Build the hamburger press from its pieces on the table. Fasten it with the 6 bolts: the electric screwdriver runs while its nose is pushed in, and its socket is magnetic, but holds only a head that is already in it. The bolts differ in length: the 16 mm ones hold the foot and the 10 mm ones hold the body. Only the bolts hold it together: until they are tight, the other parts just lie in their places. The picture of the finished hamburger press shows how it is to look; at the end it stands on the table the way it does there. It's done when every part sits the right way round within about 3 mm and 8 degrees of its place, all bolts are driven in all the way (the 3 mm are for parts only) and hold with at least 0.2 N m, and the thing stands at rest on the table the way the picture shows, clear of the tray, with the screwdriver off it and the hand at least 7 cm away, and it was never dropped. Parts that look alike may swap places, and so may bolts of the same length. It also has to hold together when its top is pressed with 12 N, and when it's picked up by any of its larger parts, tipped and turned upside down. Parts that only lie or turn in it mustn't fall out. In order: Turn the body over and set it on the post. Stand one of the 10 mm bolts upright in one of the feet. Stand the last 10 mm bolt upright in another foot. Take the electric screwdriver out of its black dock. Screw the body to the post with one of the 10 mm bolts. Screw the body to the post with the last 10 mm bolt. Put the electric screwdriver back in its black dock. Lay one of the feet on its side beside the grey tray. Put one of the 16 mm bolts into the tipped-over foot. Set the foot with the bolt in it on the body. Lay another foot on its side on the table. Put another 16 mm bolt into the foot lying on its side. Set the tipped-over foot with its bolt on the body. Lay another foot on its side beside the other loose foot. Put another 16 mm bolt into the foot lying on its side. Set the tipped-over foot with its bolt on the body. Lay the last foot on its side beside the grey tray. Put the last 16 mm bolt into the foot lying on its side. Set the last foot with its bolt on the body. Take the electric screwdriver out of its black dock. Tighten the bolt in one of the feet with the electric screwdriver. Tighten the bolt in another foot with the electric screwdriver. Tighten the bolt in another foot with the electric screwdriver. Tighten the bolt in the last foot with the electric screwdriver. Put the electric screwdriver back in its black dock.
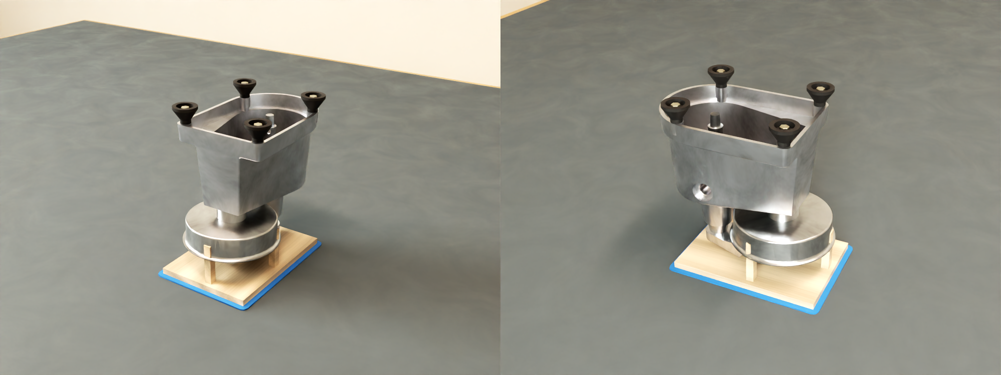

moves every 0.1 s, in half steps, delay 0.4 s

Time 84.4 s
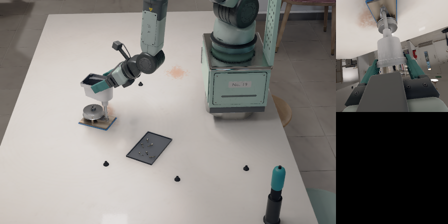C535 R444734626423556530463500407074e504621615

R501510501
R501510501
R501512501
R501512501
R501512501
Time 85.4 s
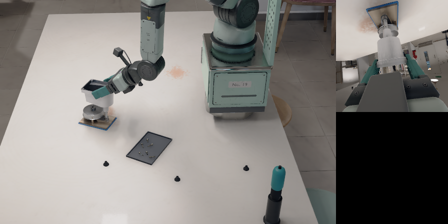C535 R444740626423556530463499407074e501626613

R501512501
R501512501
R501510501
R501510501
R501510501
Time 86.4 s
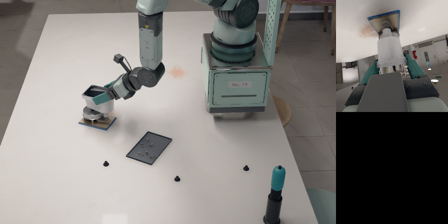C535 R444746626423556530463499407074e498632611

R500508500
R501506501
R500508503
hold
R500500500
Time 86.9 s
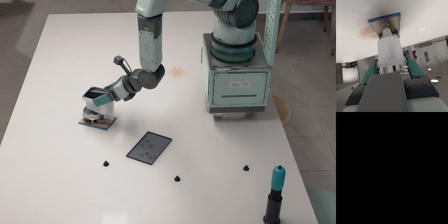C535 R444747626423556530463499407074e497633610

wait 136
R501500501500500500520
hold
hold
hold
R500496500
R503482497
R510464495
R519444491498502496500
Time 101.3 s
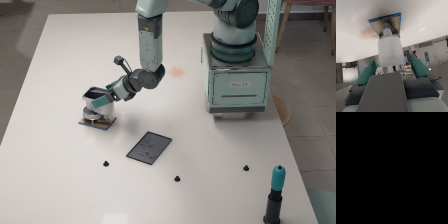C535 R444747626423556531463500407094e497633610

R526440489495506490500
R532464486491514478500
R536498484486520468460
R540524480480526460460
R542536479476528456460
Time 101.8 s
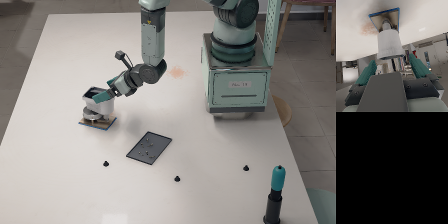C535 R446740625424557531462500407094e501626612

R543538474470530456460
R544538473469530457460
R543538474467530459460
R541536473466530460468
R543536471463530463500
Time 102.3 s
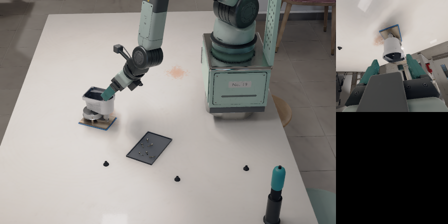C535 R455740621449579533446500416071e506616619

R543534469460528466500
R541532470459528468500
R540530469456530468500
R540530469455530469500
R540530469454530474500
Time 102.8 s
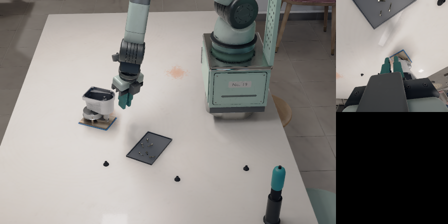C535 R466749613487598514426499433012e496618634

R538528467454530476500
R538528464452530478500
R535526465450528481500
R534526469450528484500
R526528475460524487500
